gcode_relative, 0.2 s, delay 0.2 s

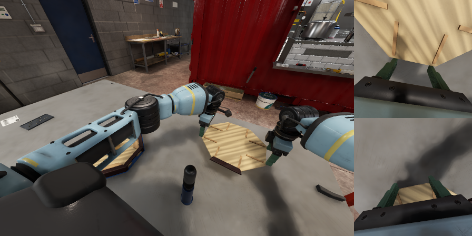R 666 -149 84, -1 -4 -100, -100 4 1, 79. L 675 151 83, 0 4 -100, -100 3 0, 79. Base. Head 31 38. Camera 200 44 529, 67 40 -62, 51 -86 0

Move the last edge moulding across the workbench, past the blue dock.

T1 G91 G1 X0.2 Y0.9 Z35.6 A0.0 B0.0 C0.0 S79.1
T2 G91 G1 X-0.2 Y0.5 Z35.1 A0.0 B0.0 C0.0 S79.3
